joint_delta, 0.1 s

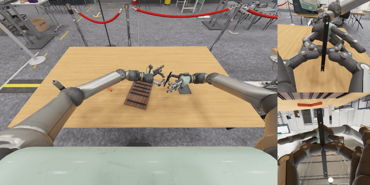R joints 64 57 -90 74 -16 69 -41, 573 -202 139, 0 99 -11, -100 0 1, 3, tips 0 -13 129, 23 78 145, 0 8 131, -23 78 145. L joints 57 19 -74 73 -24 32 138, 577 -182 157, -3 -99 -10, -100 3 -1, 16, tips 0 18 129, 23 -101 131, 0 -16 131, -23 -102 129. Torso joints 679. Base. Head 0 55. Camera 128 -2 634, 57 0 -82, 0 -100 0

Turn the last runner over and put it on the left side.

R500500500500500500500497t500504498i500501500m500493496r500500500 L492490504500507486499501t500501500i500498498m500500500r500500500 B500500500
